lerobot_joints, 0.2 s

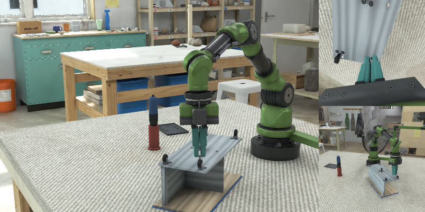R joints -16 41 17 66 -33 86 -54, 479 239 162, 2 7 -100, -86 51 2, 6. Camera 1087 1149 540, -46 -85 -23, -88 48 -2
{"j1.pos": -15.8, "j2.pos": 40.8, "j3.pos": 16.8, "j4.pos": 65.8, "j5.pos": -33.4, "j6.pos": 85.7, "j7.pos": -53.6, "grip.pos": 6}

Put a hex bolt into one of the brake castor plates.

{"j1.pos": -15.7, "j2.pos": 41.1, "j3.pos": 16.9, "j4.pos": 66.6, "j5.pos": -33.0, "j6.pos": 84.2, "j7.pos": -53.0, "grip.pos": 0}
